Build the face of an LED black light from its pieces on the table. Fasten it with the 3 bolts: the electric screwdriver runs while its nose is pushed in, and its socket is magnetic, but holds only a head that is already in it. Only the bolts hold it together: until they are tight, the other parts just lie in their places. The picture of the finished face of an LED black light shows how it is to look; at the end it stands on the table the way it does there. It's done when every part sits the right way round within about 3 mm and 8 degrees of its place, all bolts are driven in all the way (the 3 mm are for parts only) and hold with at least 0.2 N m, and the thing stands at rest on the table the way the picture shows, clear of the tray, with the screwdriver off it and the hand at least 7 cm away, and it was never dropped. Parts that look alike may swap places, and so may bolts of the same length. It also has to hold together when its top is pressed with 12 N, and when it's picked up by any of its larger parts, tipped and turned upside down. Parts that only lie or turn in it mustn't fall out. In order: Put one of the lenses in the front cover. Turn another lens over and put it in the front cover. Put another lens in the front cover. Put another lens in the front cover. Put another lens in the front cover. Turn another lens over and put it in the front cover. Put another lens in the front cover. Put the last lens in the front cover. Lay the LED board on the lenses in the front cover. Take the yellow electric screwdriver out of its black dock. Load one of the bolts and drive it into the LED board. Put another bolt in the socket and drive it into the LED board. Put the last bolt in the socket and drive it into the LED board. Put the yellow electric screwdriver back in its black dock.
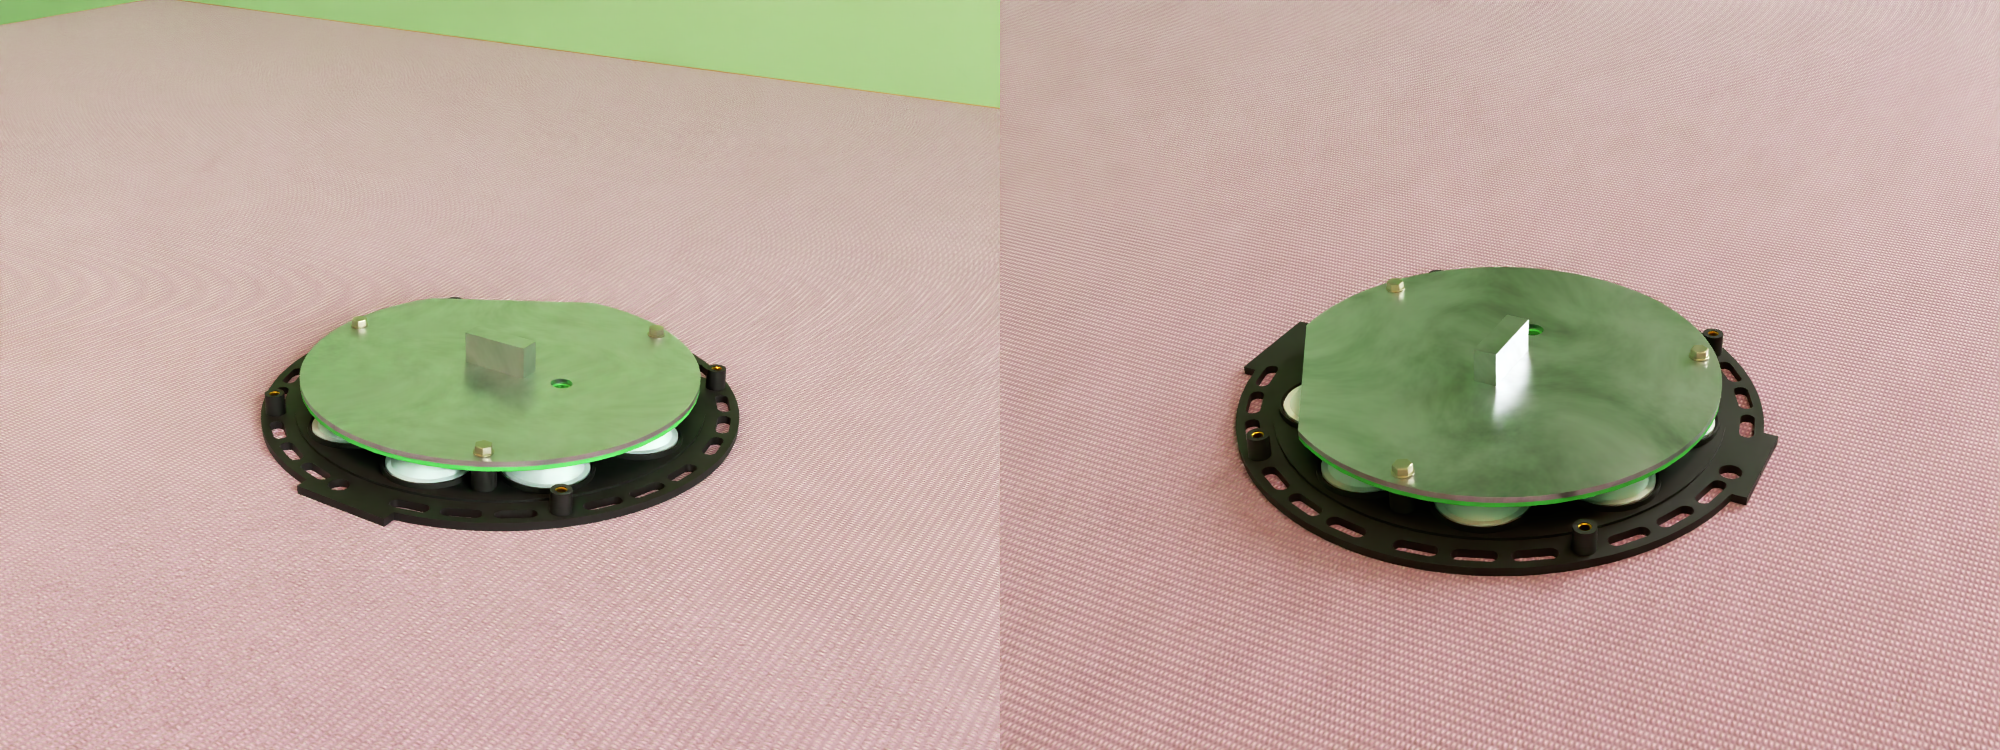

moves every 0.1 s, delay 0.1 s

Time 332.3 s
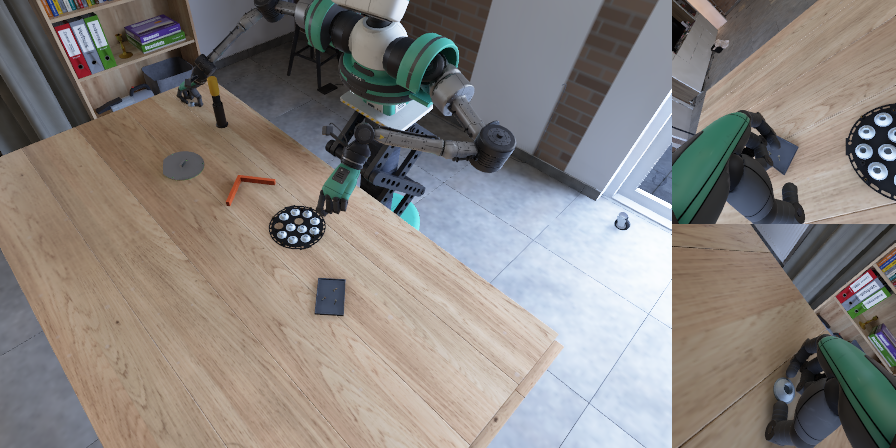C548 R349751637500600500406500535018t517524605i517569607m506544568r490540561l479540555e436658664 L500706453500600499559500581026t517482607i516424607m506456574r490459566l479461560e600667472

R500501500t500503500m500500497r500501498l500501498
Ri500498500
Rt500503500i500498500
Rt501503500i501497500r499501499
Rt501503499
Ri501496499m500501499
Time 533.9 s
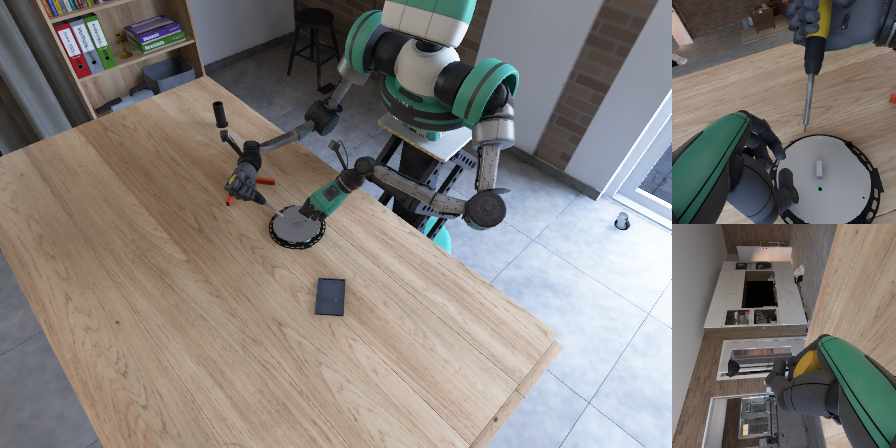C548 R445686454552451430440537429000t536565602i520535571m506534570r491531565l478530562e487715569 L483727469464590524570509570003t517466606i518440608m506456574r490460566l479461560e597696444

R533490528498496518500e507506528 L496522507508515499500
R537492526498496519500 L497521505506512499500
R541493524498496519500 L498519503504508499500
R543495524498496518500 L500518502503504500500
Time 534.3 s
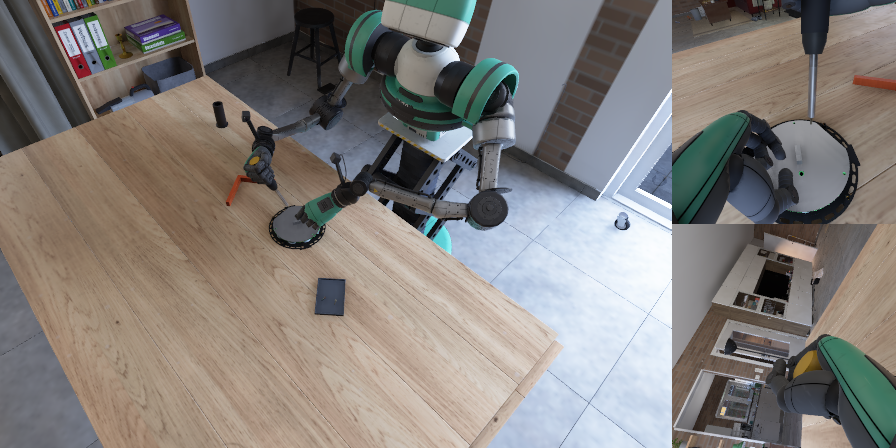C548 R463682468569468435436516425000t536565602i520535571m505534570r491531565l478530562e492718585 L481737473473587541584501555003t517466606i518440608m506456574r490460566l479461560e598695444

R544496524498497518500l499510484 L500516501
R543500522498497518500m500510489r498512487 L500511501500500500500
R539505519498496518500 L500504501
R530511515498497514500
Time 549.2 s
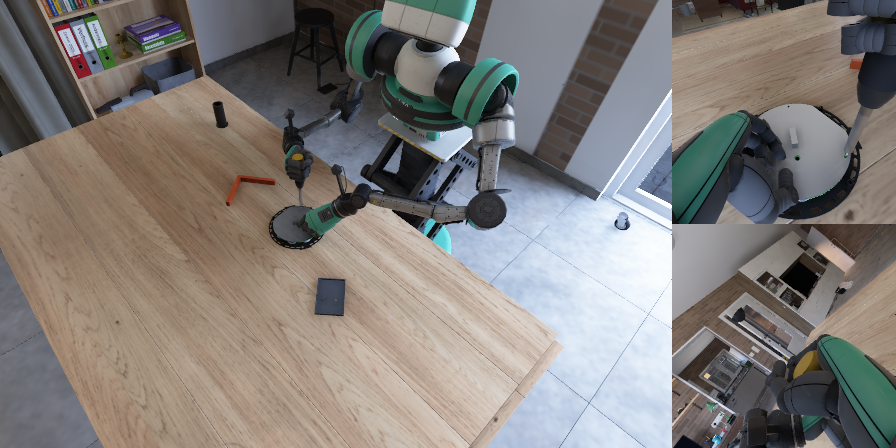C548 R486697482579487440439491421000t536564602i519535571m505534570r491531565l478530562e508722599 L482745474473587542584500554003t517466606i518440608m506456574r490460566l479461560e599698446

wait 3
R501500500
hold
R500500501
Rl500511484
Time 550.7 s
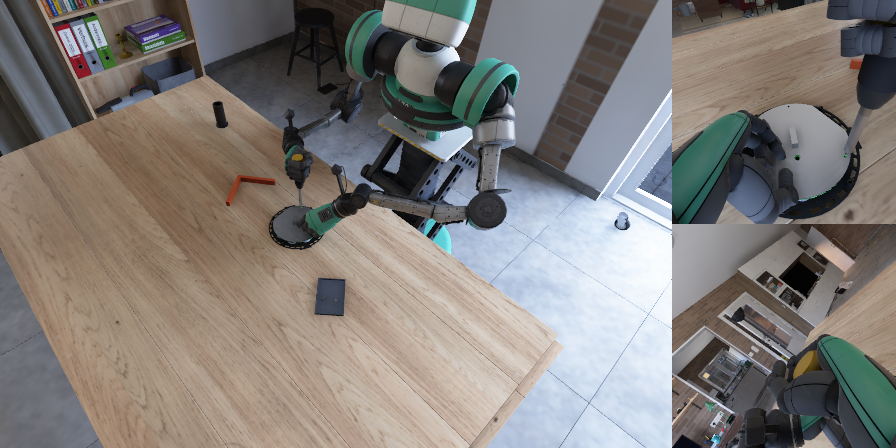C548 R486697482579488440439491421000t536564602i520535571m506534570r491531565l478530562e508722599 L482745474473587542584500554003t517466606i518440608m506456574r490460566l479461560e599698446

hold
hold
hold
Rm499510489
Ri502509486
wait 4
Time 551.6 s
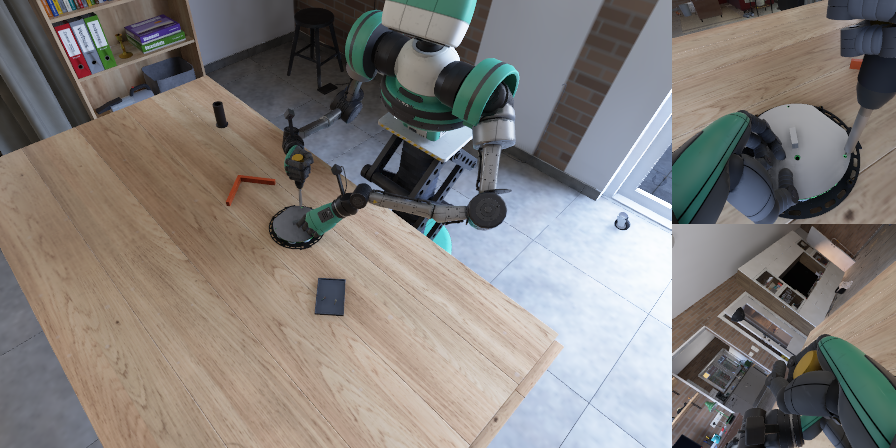C548 R486697482579488440439491421000t536564602i520535571m505534570r491531565l478530562e508722599 L482745474473587542584500554003t517466606i518440608m506456574r490460566l479461560e599698446

hold
hold
Rm500510489
hold
hold
hold
hold
Ri502509485
Rr498512487
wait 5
Rm501510489
hold
Rr499512487
R499499500
R500498500
R501498500
R502499499m500510489
hold
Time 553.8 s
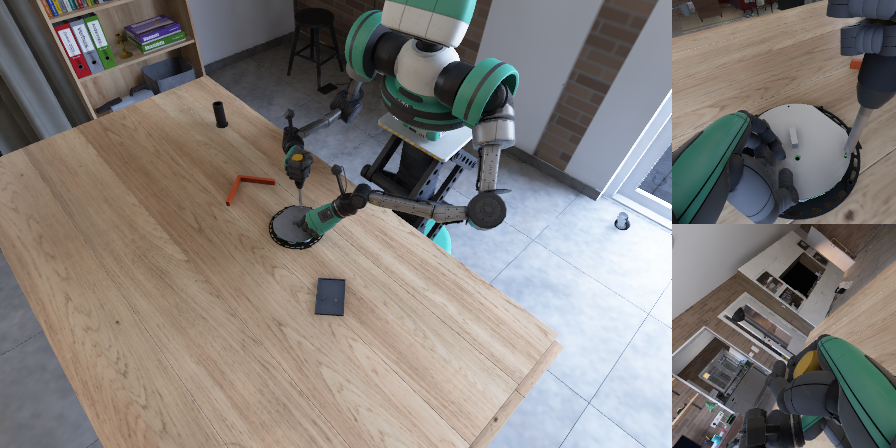C548 R486697482579488440439491421000t536564602i520535571m506534570r491531565l478530562e508722599 L482745474473587542584500554003t517466606i518440608m506456574r490460566l479461560e599698446

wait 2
R500500500
Rm499510490
hold
R501500500
R501501501
Rm500510489
R500499500
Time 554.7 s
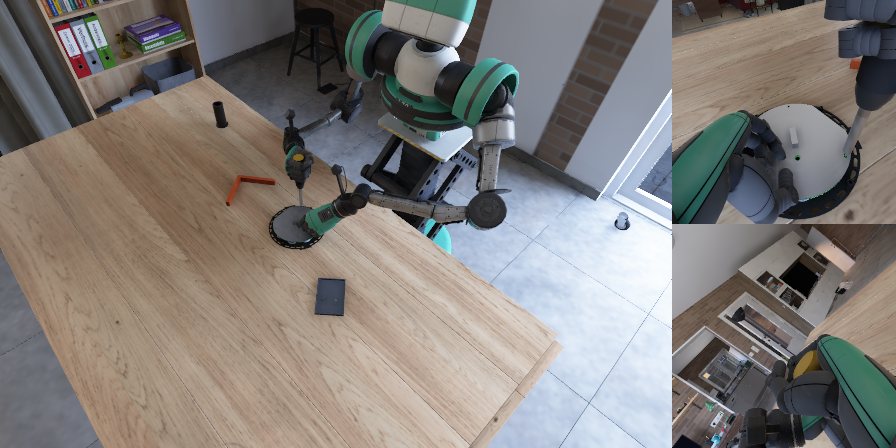C548 R487697482580488441439491421000t536564602i520535571m505534570r491531565l478530562e508722599 L482745474473587542584500554003t517466606i518440608m506456574r490460566l479461560e599698446

R499500500
hold
hold
hold
hold
Rr499513487
hold
hold
hold
Rl499511484
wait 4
Rm501510489
hold
hold
Rm500510489
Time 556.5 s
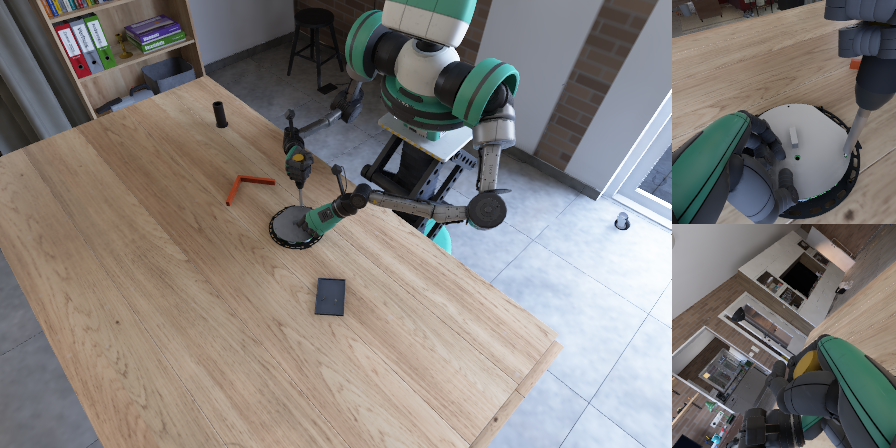C548 R487697482579488440439491421000t536564602i520535571m506534570r491531565l478530562e508722599 L482745474473587542584500554003t517466606i518440608m506456574r490460566l479461560e599698446

hold
hold
hold
Rl500511484
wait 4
Rm499510489
hold
hold
hold
R500500501
R500499501
R500496501
R500494501
R500493501m500510489
R500495500
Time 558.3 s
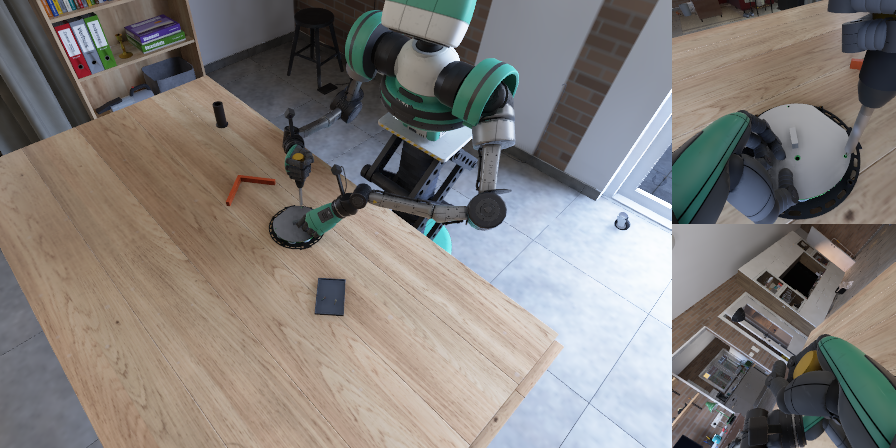C548 R486696482579488440439491421000t536564602i520535571m505534570r491531565l478530562e508722599 L482745474473587542584500554003t517466606i518440608m506456574r490460566l479461560e599698446

hold
hold
hold
hold
hold
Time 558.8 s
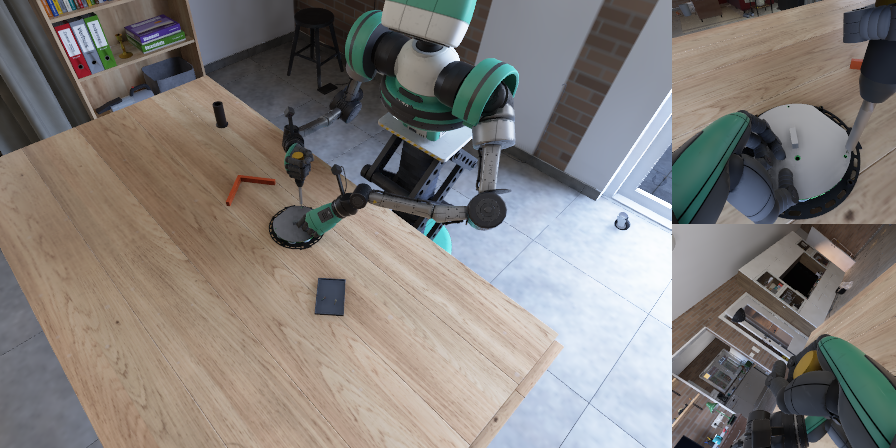C548 R486695482579487440439491421000t536564602i520535571m505534570r491531565l478530562e508722599 L482745474473587542584500554003t517466606i518440608m506456574r490460566l479461560e599698446

hold
hold
Rm501510490
hold
hold
hold
hold
Rm500510489
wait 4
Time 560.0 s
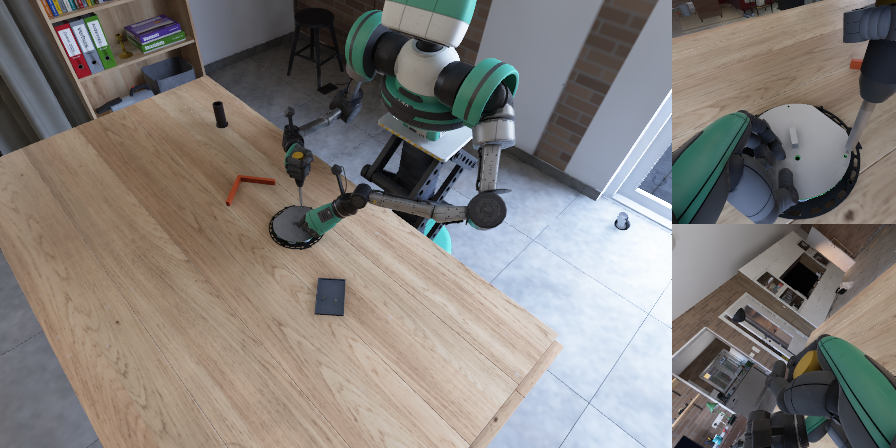C548 R486695482579487440439491421000t536564602i520535571m506534570r491531565l478530562e508722599 L482745474473587542584500554003t517466606i518440608m506456574r490460566l479461560e599698446

hold
Rm499510489l500511485
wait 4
Rm500510489
hold
hold
hold
R501500500
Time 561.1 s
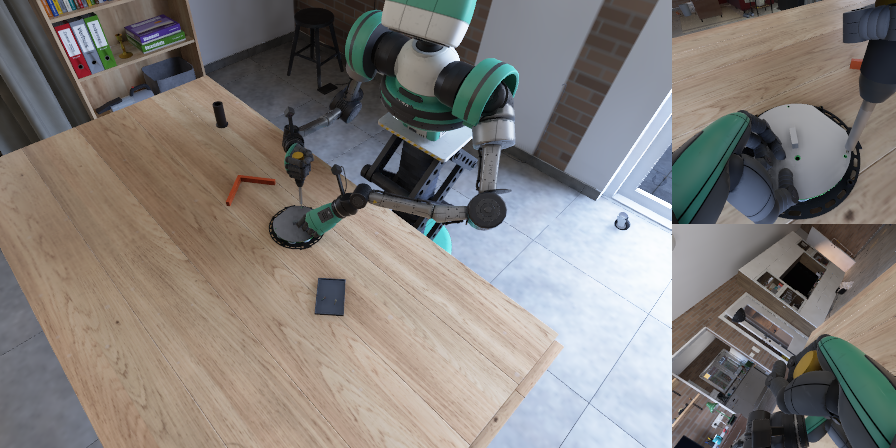C548 R486695482579487440439491421000t536564602i520535571m505534570r491531565l478530562e508722599 L482745474473587542584500554003t517466606i518440608m506456574r490460566l479461560e599698446

R502501499
R502502499
R501502500i501508484
hold
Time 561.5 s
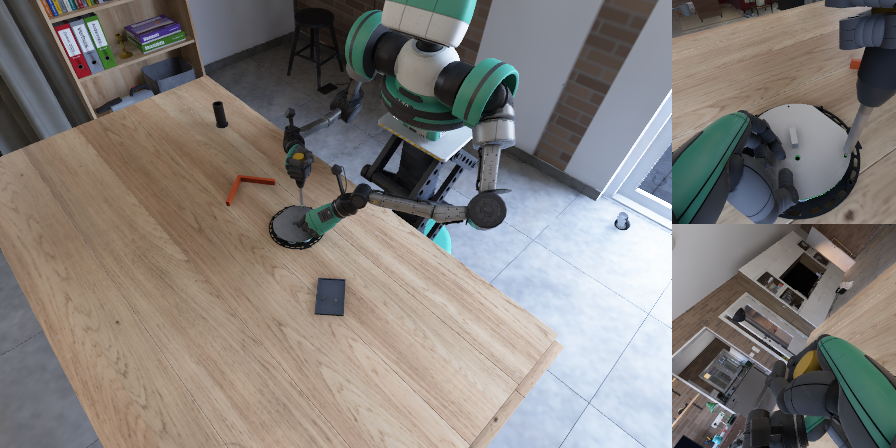C548 R487696482579487440439491421000t536564602i520535571m505534570r491531565l478530562e508722599 L482745474473587542584500554003t517466606i518440608m506456574r490460566l479461560e599698446

R500500500
R500500500
hold
Rm501510489
Rl499510484
hold
Ri502509485m500510489
Rr498513488
Rl500511484
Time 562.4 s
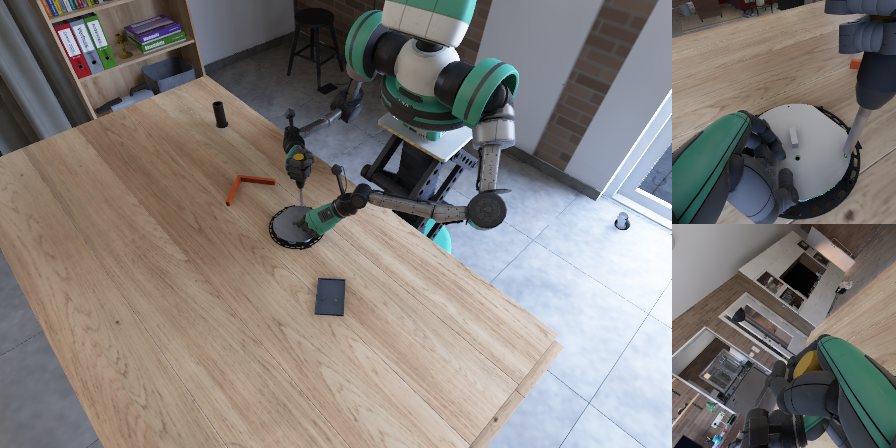C548 R487696482579487440439491421000t536564602i519535571m506534570r491531565l478530562e508722599 L482745474473587542584500554003t517466606i518440608m506456574r490460566l479461560e599698446

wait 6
Rr499512487
hold
hold
Rl500511484
hold
hold
hold
Rm499510489
hold
hold
hold
hold
hold
Rm500510489
hold
hold
R500500500
hold
R500500501
R499500501
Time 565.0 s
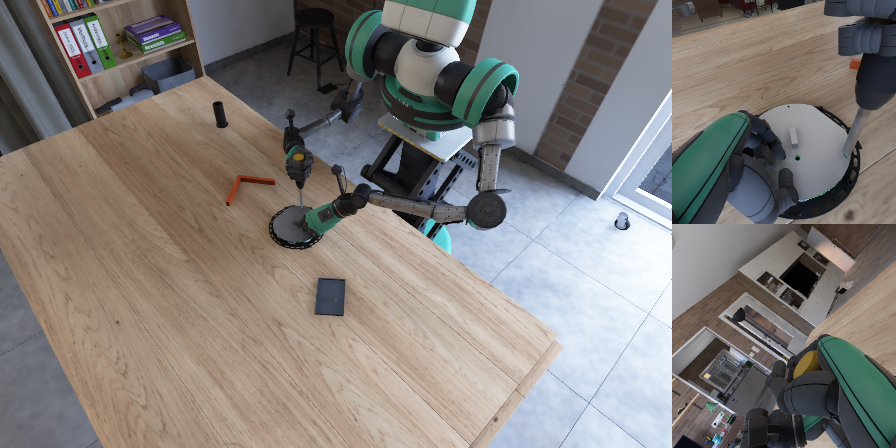C548 R487697482579487440439491421000t536564602i519535571m505534570r491531565l478530562e509722599 L482745474473587542584500554003t517466606i518440608m506456574r490460566l479461560e599698446

R500500500m501510489
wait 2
R501500500
R500500501
hold
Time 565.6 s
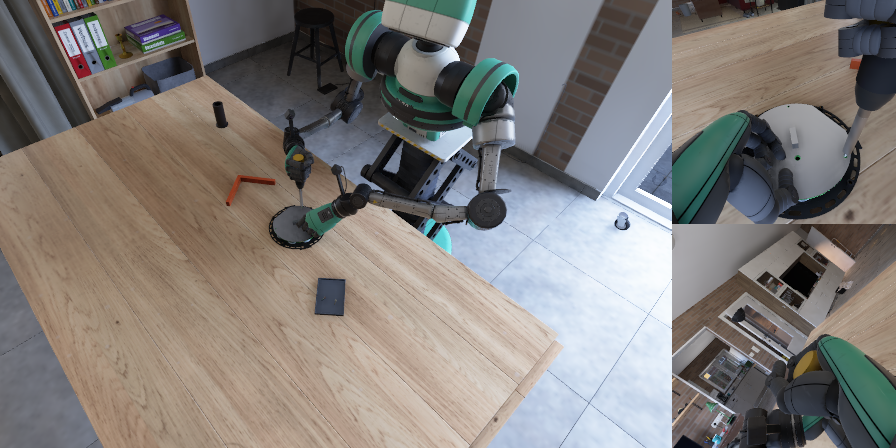C548 R487697482579487440439491421000t536564602i520535571m506534570r491531565l478530562e509722599 L482745474473587542584500554003t517466606i518440608m506456574r490460566l479461560e599698446

R499499500
R500500499
R501500499i503509485m500510490r499513487
hold
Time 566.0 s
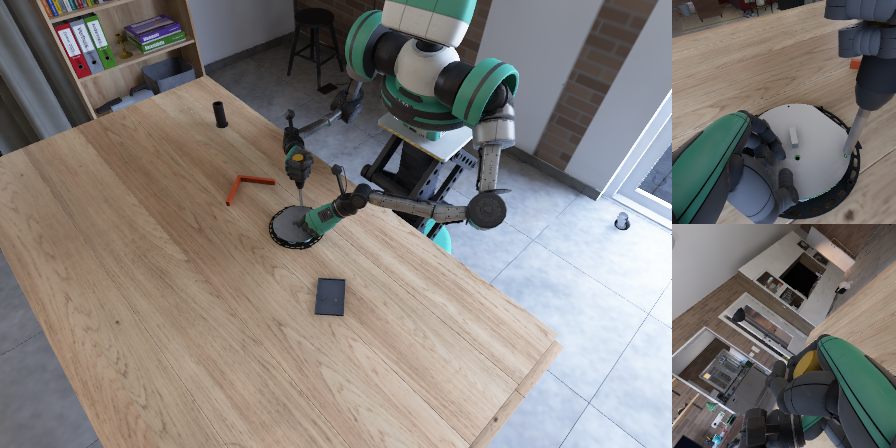C548 R487697482579487440439491421000t536564602i520535571m506534570r491531565l478530562e509722599 L482745474473587542584500554003t517466606i518440608m506456574r490460566l479461560e599698446

hold
R501499501
R500500501m499510489
Ri502509485
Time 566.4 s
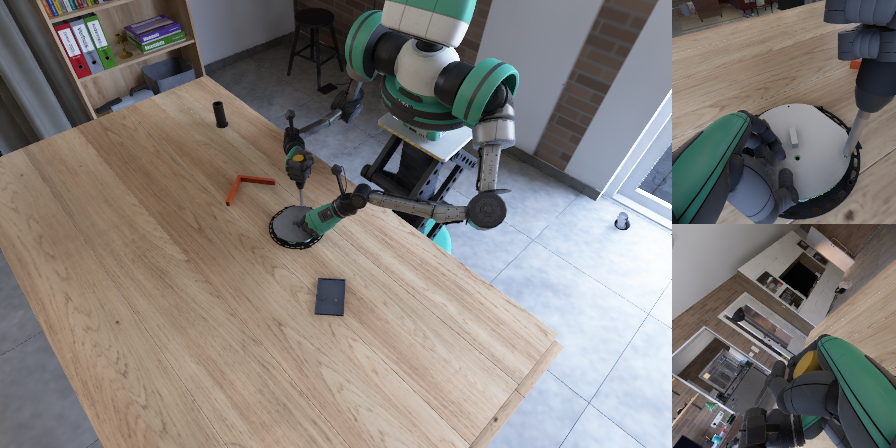C548 R487697482579488440439491421000t536563603i520535571m506534570r491531565l478530562e509722599 L482745474473587542584500554003t517466606i518440608m506456574r490460566l479461560e599698446

R500501500
hold
hold
R501500500
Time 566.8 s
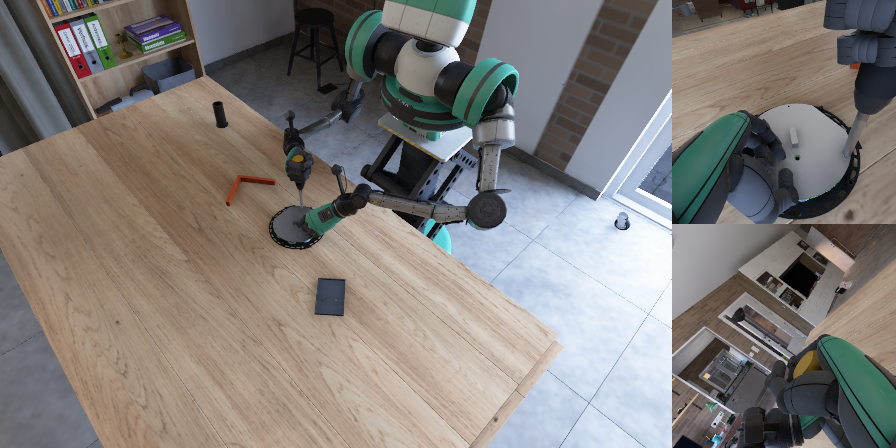C548 R487698482579487440439491421000t536563603i520535571m505534570r491531565l478530562e509723599 L482745474473587542584500554003t517466606i518440608m506456574r490460566l479461560e599698446

R501501500
R500502500m500510489
hold
R500500500
Ri501509486
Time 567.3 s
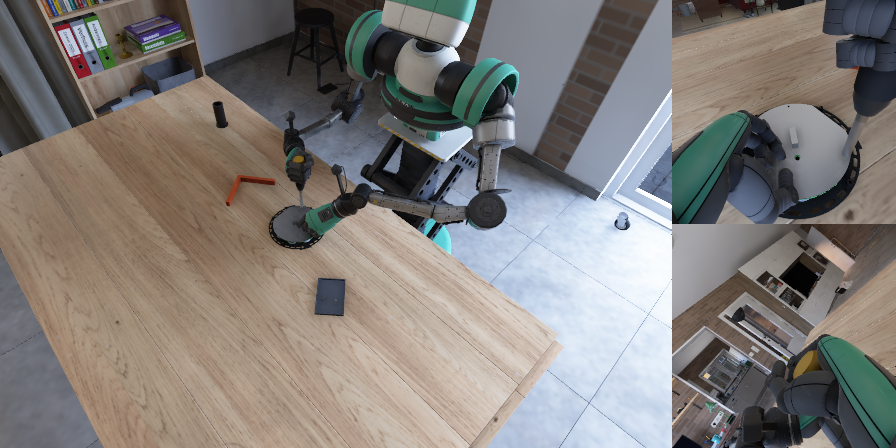C548 R487698482579488440439491421000t536564603i520535571m505534570r491531565l478530562e509723599 L482745474473587542584500554003t517466606i518440608m506456574r490460566l479461560e599698446

hold
hold
R500500500
hold
hold
Rl500510483
hold
hold
hold
hold
Ri502509485m501510489
hold
hold
hold
Rm500510489l500511484
hold
hold
hold
hold
hold
Rm499510489
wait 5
R500499500
hold
R500498499
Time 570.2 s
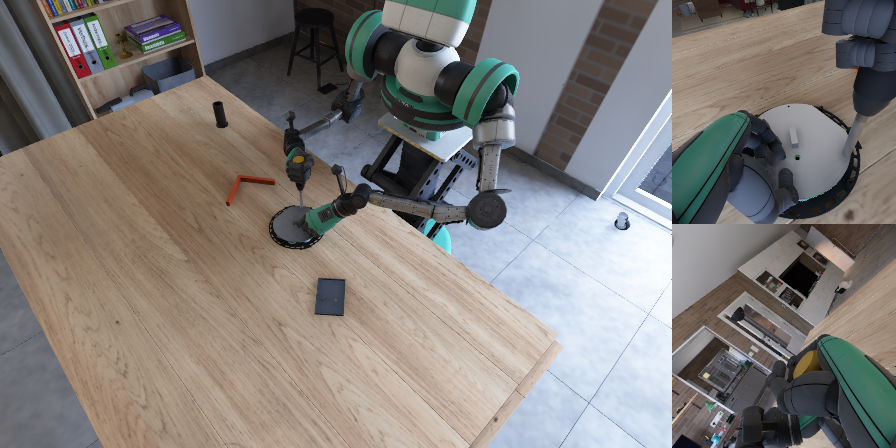C548 R487698482579488440439491421000t536564603i520535571m505534570r491531565l478530562e509723599 L482745474473587542584500554003t517466606i518440608m506456574r490460566l479461560e599698446

Rm500510489
R501500500
hold
hold
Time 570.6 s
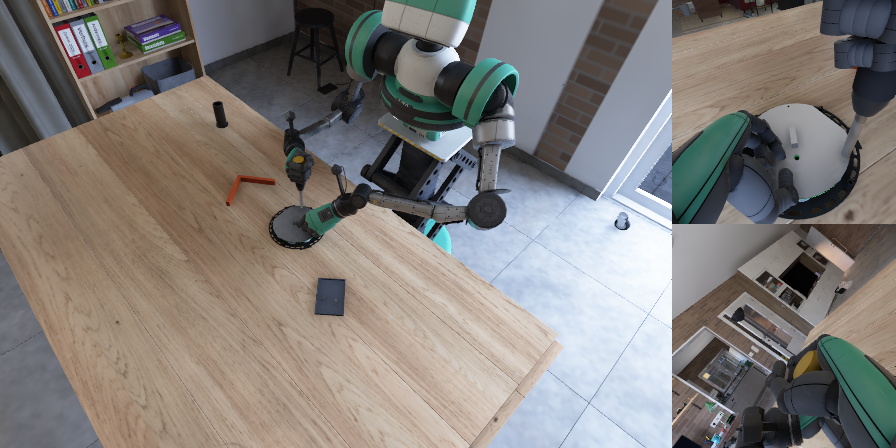C548 R487698482579488440439491421000t536564603i520535571m505534570r491531565l478530562e509723599 L482745474473587542584500554003t517466606i518440608m506456574r490460566l479461560e599698446

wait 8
Rl499511484
hold
Rm501510489
hold
hold
hold
hold
hold
Rm500510490
Rr498512487
hold
hold
Rm499510489
Rl500511485
hold
hold
hold
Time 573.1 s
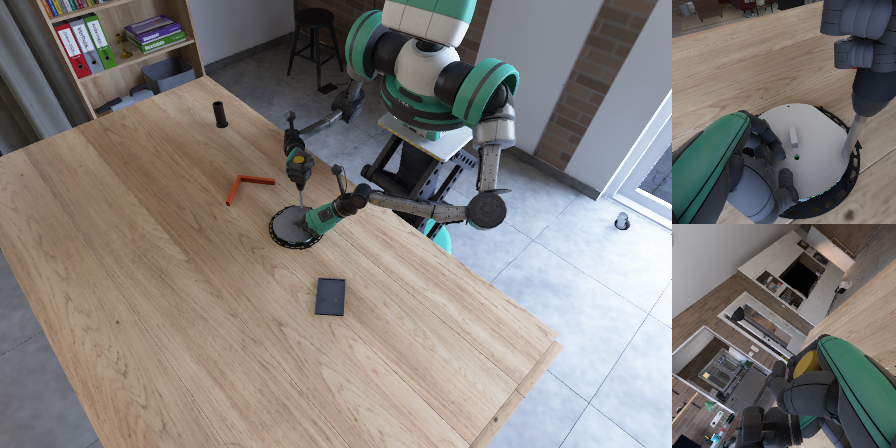C548 R487698482579488440439491421000t536564603i520535571m505534570r491531565l478530562e509723599 L482745474473587542584500554003t517466606i518440608m506456574r490460566l479461560e599698446

hold
hold
Rl500511484
R500499500m500510489
Rr499513487
R501498500
hold
R501500500
hold
hold
hold
Rm501510489
hold
hold
Rr499513488
Rm500510489
hold
hold
hold
hold
hold
hold
Rm499510489
Rr499512487
hold
hold
hold
hold
Rm500510489
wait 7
Rl499510484
hold
hold
Rr498512487
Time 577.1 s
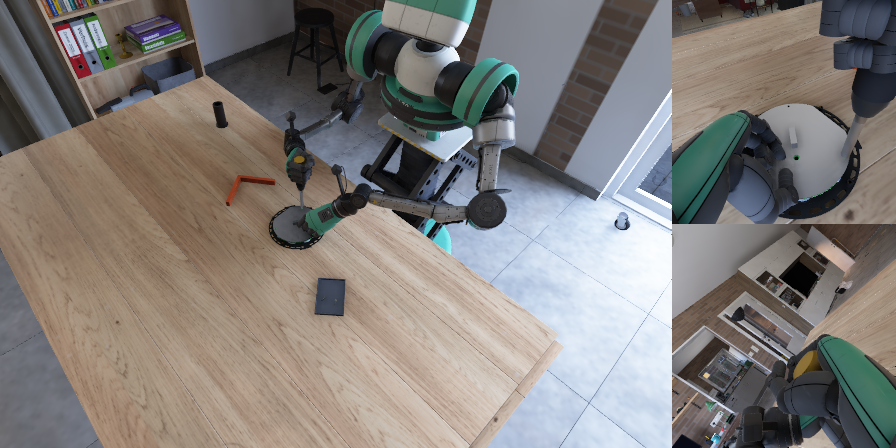C548 R487698482579488440439491421000t536564603i520535571m505534570r491531565l478530562e509723599 L482745474473587542584500554003t517466606i518440608m506456574r490460566l479461560e599698446

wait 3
Rm501510489l500511484
hold
hold
Rm500510489
Rr499513487
hold
hold
Rl500511484
hold
R500497500 L500495500
R501492500 L500488500
R501488500 L501481501500499500500
R501487501 L502478502500497501500
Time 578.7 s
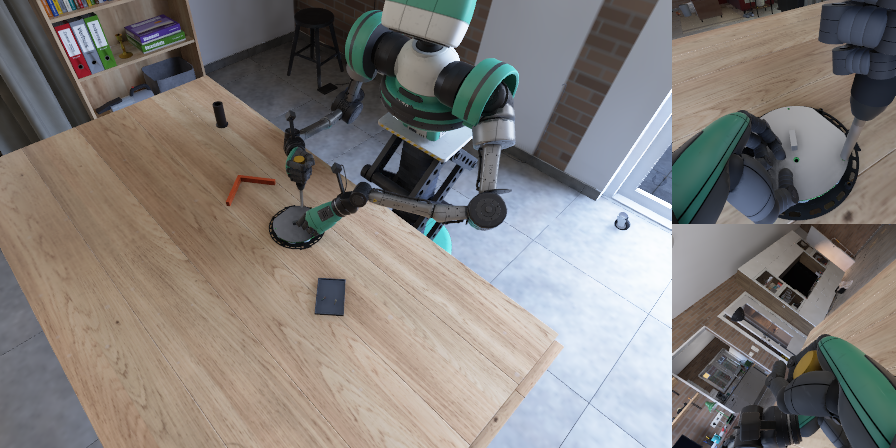C548 R487696482579488440439491421000t536564603i520535571m506534570r491531565l478530562e508722599 L482741474473587542584500554003t517466606i518440608m506456574r490460566l479461560e599697445

R501490501 L502483503501492501500
L502493503501486502500
Rm499510489 L502498503501483503500
L503499503501482503500
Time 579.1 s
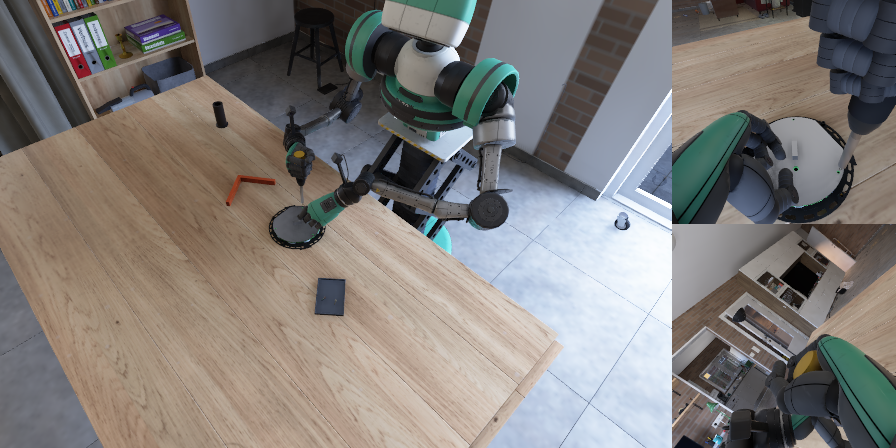C548 R487694482579488440439491421000t536564603i520535571m506534570r491531565l478530562e508722599 L482736474465585538575501566003t517466606i518440608m506456574r490460566l479461560e600700448

L503499503501482503500e500515513
L503500504501482503500
L502500504501482503500
R500499500 L502500504501482503500
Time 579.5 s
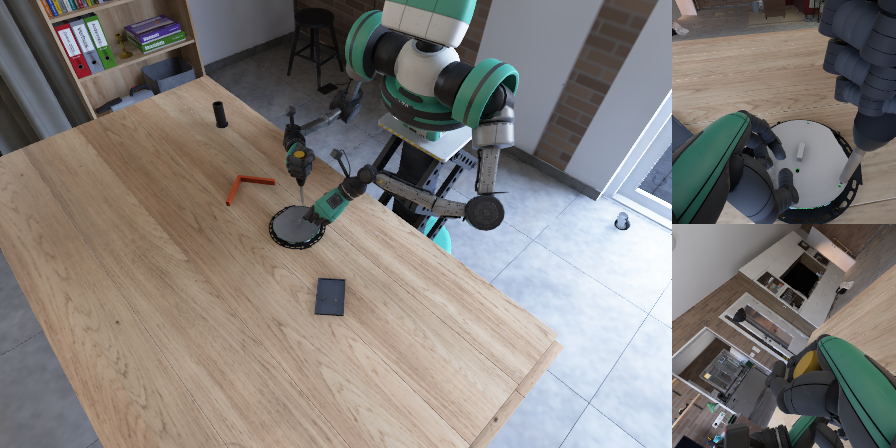C548 R487694482579487440439491421000t536564603i520535571m505534570r491531565l478530562e508722599 L483735475452583528555503584003t517466606i518440608m506456574r490460566l479461560e600707454

R499496496m500510489 L503500504501482503500
R498492490501498501500 L503500504501482503500e492512517
R497493479501495501500 L502501504501482503500
R496497468501493501500 L502502504501482502500
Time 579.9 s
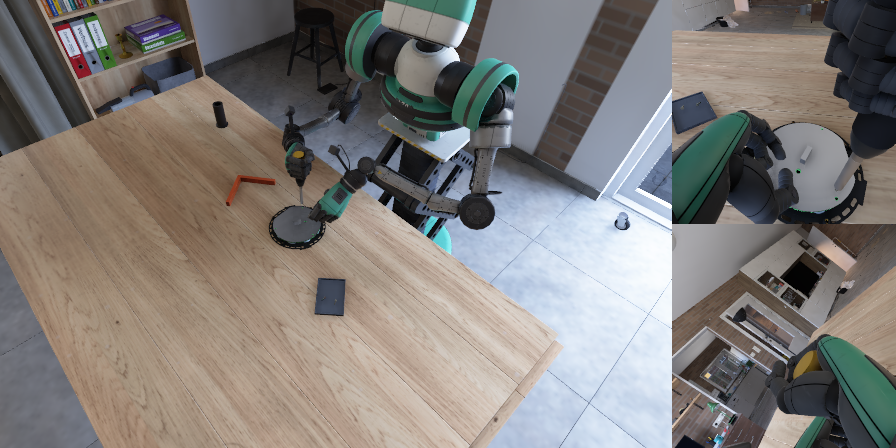C548 R487692479581488442441491420000t536564603i520535571m505534570r491531565l478530562e503722594 L484735476442580515530504595003t517466606i518440608m506456574r490460566l479461560e597713462

R500499466501491501500 L502502504501482502500
R506499471501488501500 L501502504501482503500
R512499478501485501500 L501502504501482503500
R516499485501483501500 L501502504501482503500e485507519
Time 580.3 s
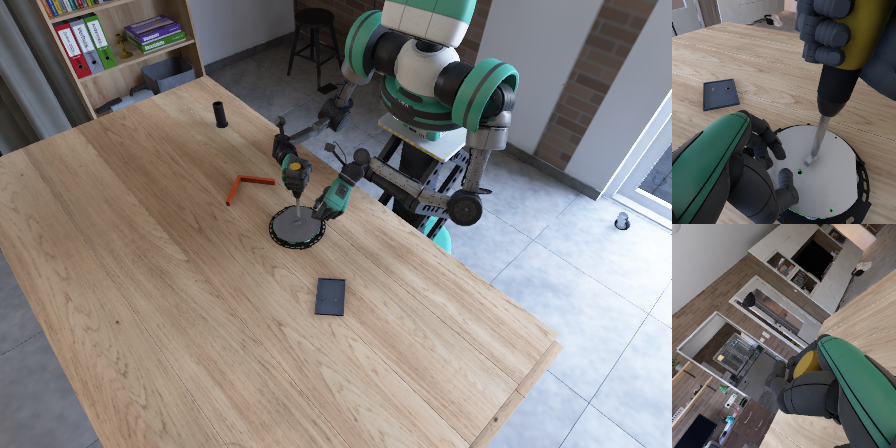C548 R489692466589488456455491411000t536564603i520535571m505534570r491531565l478530562e495720579 L484736477436577500503502600003t517466606i518440608m506456574r490460566l479461560e592718471

R518500490501482501500 L502503504501482503500
R519500491501483501500 L501503504500484502500
R517500493501484501500m501510489 L502508503500488501500
R513501495501486501500 L502514503500493501500
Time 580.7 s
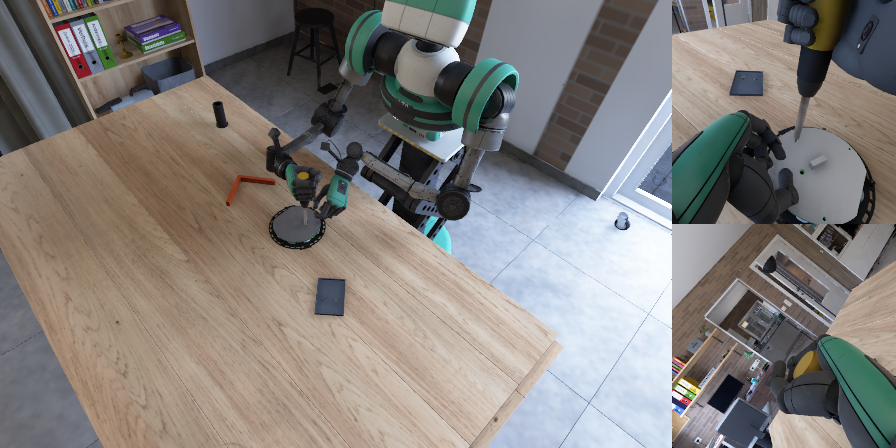C548 R497692462597488481480492402000t536564603i520535571m505534570r491531565l478530562e491717568 L485737478435575485478501598003t517466606i518440608m506456574r490460566l479461560e587720479

R509505497501491501500 L502517502
R506507498500496501500 L501516501
R503506499 L500510500
R501503500m500510489
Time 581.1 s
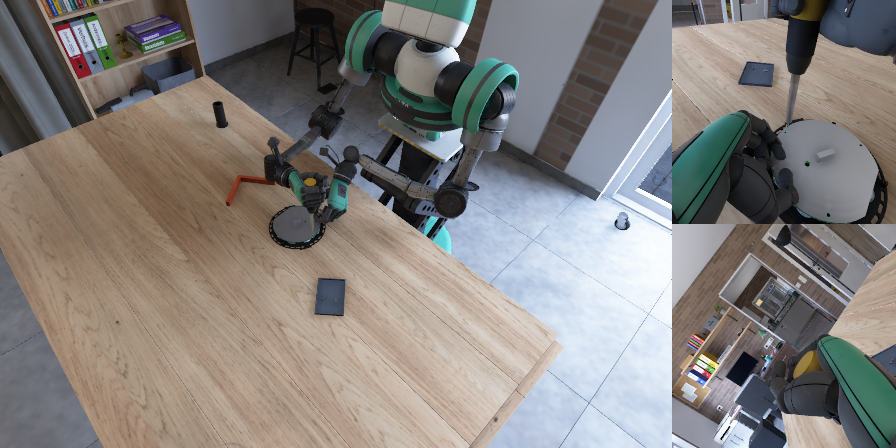C548 R500694461599489492491492401000t536564603i520535571m506534570r491531565l478530562e490716564 L485744478435574482474501597003t517466606i518440608m506456574r490460566l479461560e588721480

hold
Rr499513488
hold
L500500500
hold
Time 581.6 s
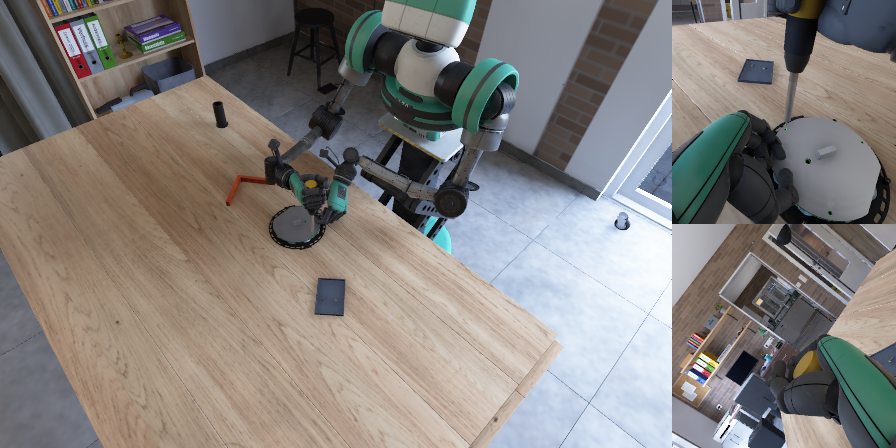C548 R500695461599489492491492401000t536564603i520535571m506534570r491531565l478530562e491716564 L485745478435574482474501597003t517466606i518440608m506456574r490460566l479461560e588721481

hold
hold
Rm499510489
hold
hold
Rr499512487
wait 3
Rm500510489
hold
hold
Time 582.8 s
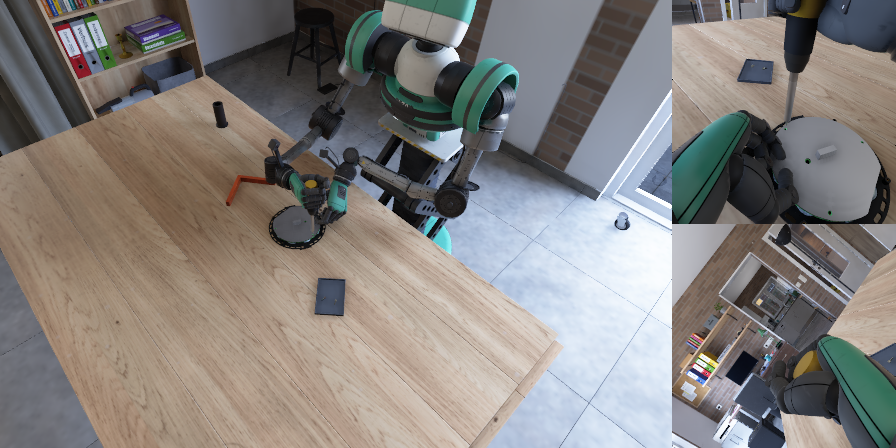C548 R500695461599489492491492401000t536564603i520535571m505534570r491531565l478530562e491716564 L485745478435574482474501597003t517466606i518440608m506456574r490460566l479461560e588721481

hold
Ri502508484
hold
hold
hold
Rm501510489
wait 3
R501500501
R501501502
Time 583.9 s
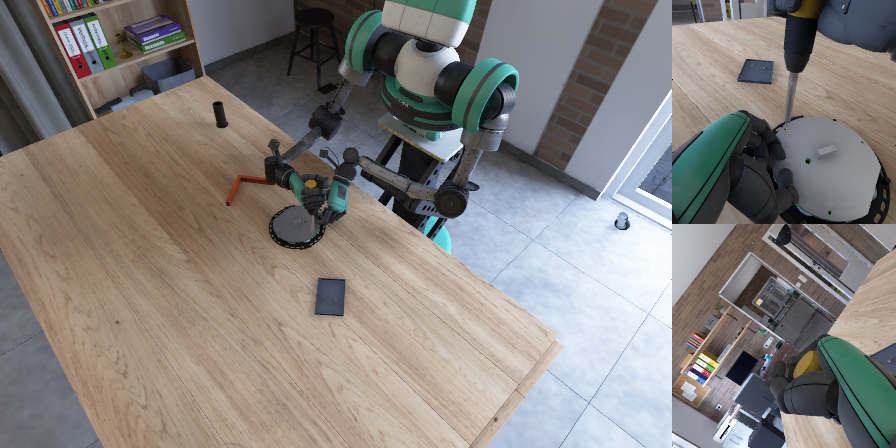C548 R500695461599489492491492401000t536564603i520535571m506534570r491531565l478530562e491716564 L485745478435574482474501597003t517466606i518440608m506456574r490460566l479461560e588721481

R501502502
R500502501i502509485m500510490
hold
R500501500
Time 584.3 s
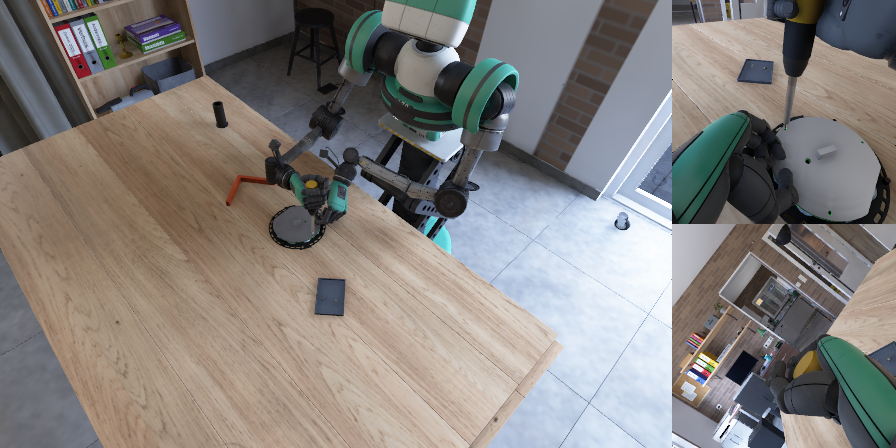C548 R500696462599489492491492401000t536564603i520535571m506534570r491531565l478530562e491716565 L485745478435574482474501597003t517466606i518440608m506456574r490460566l479461560e588721481

hold
Rm499510489
hold
hold
hold
hold
hold
Rm500510489
Rr498512487
hold
hold
hold
hold
hold
hold
Rr499513488
Rm501510489
hold
hold
hold
hold
Rm500510489
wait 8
Rm499510489
hold
R501500500r499512487
hold
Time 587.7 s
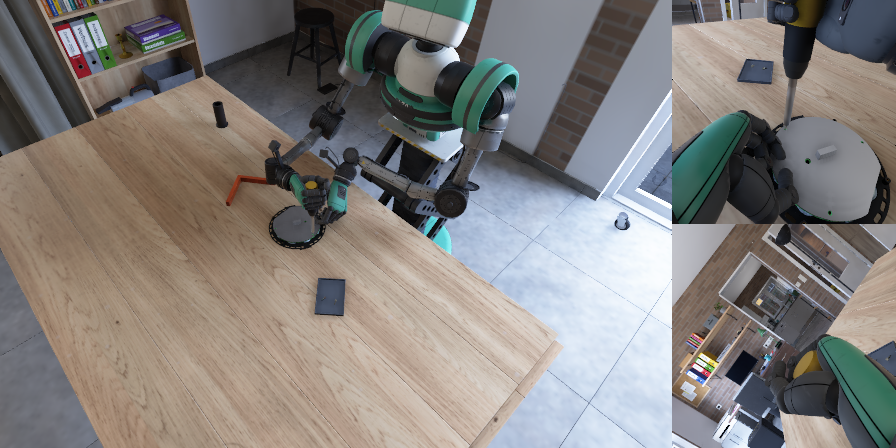C548 R500697462599489492491492401000t536564603i520535571m505534570r491531565l478530562e491716565 L485745478435574482474501597003t517466606i518440608m506456574r490460566l479461560e588721481

R500501500
R500501500e497498501
R501501500m500510489
R500502500e496498502
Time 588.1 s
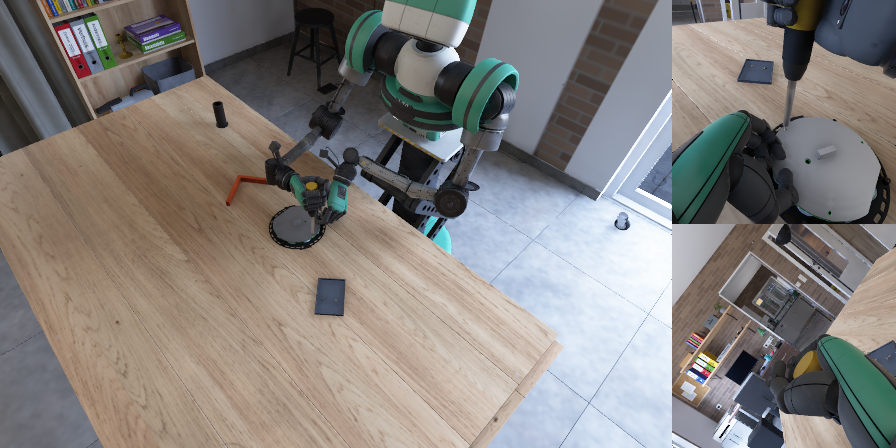C548 R500697462599489492491492401000t536564603i520535571m505534570r491531565l478530562e491716565 L485745478435574482474501597003t517466606i518440608m506456574r490460566l479461560e588721481

R500502500
R500501500
hold
R501500501i501509485
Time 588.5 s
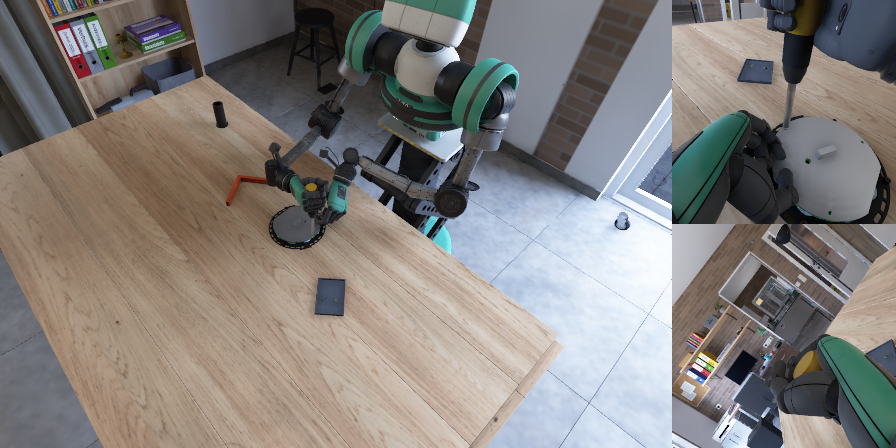C548 R500698461599489492491492401000t536564603i520535571m505534570r491531565l478530562e490716565 L485745478435574482474501597003t517466606i518440608m506456574r490460566l479461560e588721481

R502499501
R501500501
R501501501
Rm501510489
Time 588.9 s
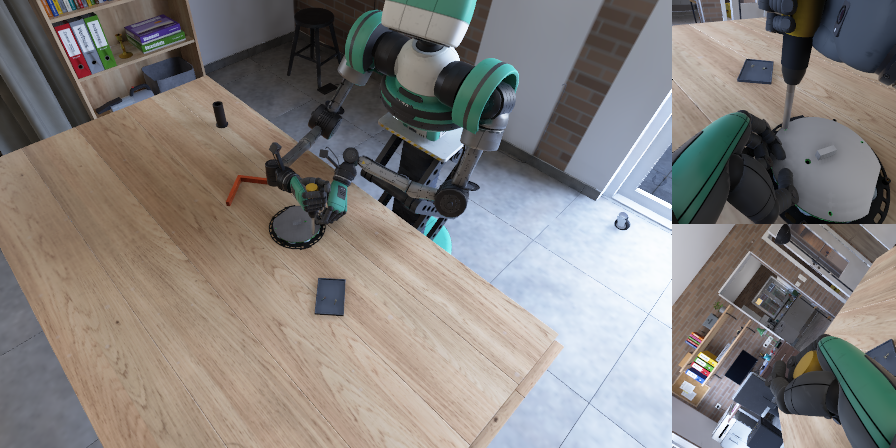C548 R501699462599489492491492401000t536564603i519535571m505534570r491531565l478530562e490716565 L485745478435574482474501597003t517466606i518440608m506456574r490460566l479461560e588721481

hold
Ri502509485
hold
hold
hold
Rm500510489
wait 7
Rm499510489
hold
hold
hold
hold
hold
hold
Rm500510489
Ri502509486
hold
hold
hold
hold
Rl499510484
Rm501510489
hold
R499500500501500499500
R499501500
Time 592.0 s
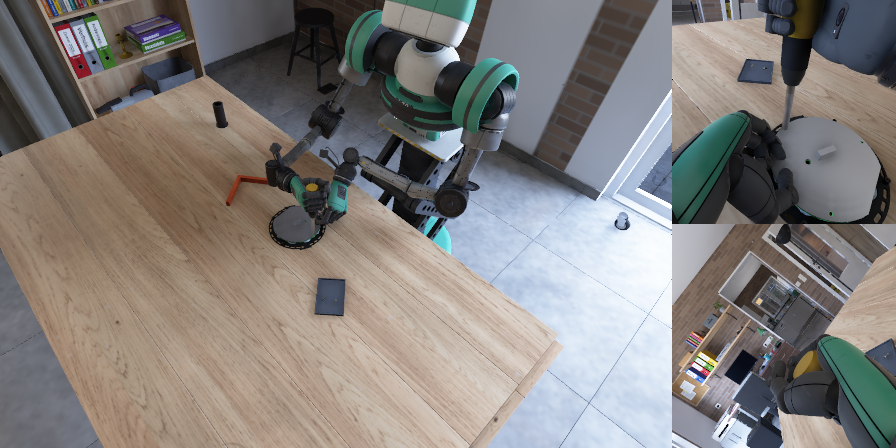C548 R501699462599489492491492401000t536564603i520535571m506534570r491531565l478530562e490716565 L485745478435574482474501597003t517466606i518440608m506456574r490460566l479461560e588721481

R499502500501500498500
R499503499
R500504499501500498500l500511484
R501505500i502509485m500510489
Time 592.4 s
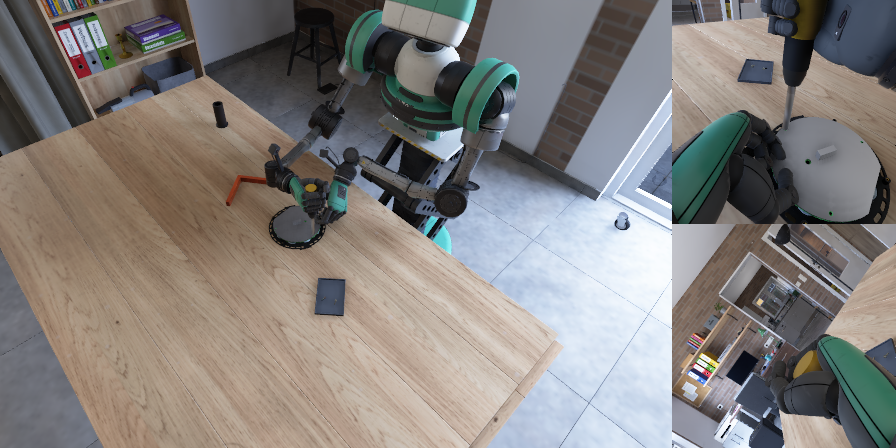C548 R500699462599488492491493401000t536564603i520535571m506534570r491531565l478530562e490716565 L485745479435574482474501597003t517466606i518440608m506456574r490460566l479461560e588721481

R501505500
R501505500
R500505500
Rm499510489 L500500500
